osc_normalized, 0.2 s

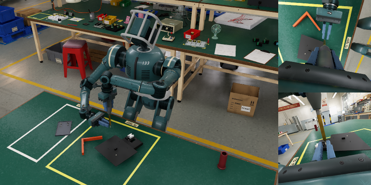R 450 -33 100, 9 100 -1, 100 -9 1, 13. L 455 -14 242, -1 -1 -100, -98 18 0, 37. Base. Camera 1550 816 1202, -74 -42 -53, -49 87 -1

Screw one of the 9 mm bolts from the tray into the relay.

[0.023, -0.165, 0.003, -0.148, -0.041, 0.006, 0.80, 0.113, 0.056, 0.011, 0.000, 0.000, 0.000, 1.00, 0.000, 0.000, 0.000]
